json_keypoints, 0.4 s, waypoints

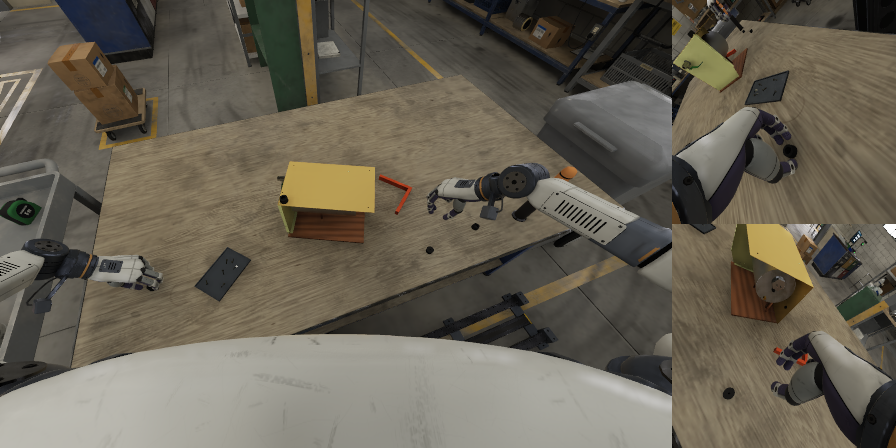R 519 -300 143, 0 0 -100, 64 77 0, 26, tips 15 26 125, 23 67 126, 7 67 126, -10 41 66, -21 39 59. L 343 551 24, -1 0 -100, -17 98 0, 31, tips 15 -24 125, 24 -70 125, 6 -70 125, -10 -40 66, -22 -39 60. Base. Head 0 58. Camera 119 0 718, 53 0 -85, 0 -100 0
{"right": {"points": [519.6, -300.7, 263.4, 504.6, -317.8, 143.4, 534.0, -282.6, 143.4], "thumb": [14.8, 26.4, 124.8], "index": [23.3, 67.3, 125.7], "middle": [6.7, 67.2, 125.7], "ring": [-9.9, 40.5, 65.6], "little": [-21.0, 39.4, 59.3]}, "left": {"points": [343.2, 551.1, 144.0, 338.0, 576.6, 24.0, 347.0, 525.9, 23.9], "thumb": [14.6, -23.8, 124.7], "index": [23.7, -70.1, 125.4], "middle": [6.1, -70.3, 125.3], "ring": [-10.0, -40.4, 65.8], "little": [-21.5, -39.2, 59.5]}, "base": [0.0, 0.0, 0.000], "head": [-0.001, 1.011]}

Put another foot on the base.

{"right": {"points": [519.3, -301.5, 263.3, 504.2, -318.5, 143.3, 533.8, -283.8, 143.3], "thumb": [14.7, 26.5, 124.8], "ring": [-9.9, 40.5, 65.0], "little": [-21.7, 39.4, 59.5]}, "left": {"points": [343.2, 551.0, 136.0, 338.0, 576.5, 16.1, 347.0, 526.1, 15.9], "thumb": [14.8, -23.6, 124.7], "index": [24.1, -70.3, 125.7], "middle": [6.0, -70.5, 126.0], "little": [-21.4, -39.3, 59.3]}, "base": [0.0, -0.1, 0.000]}
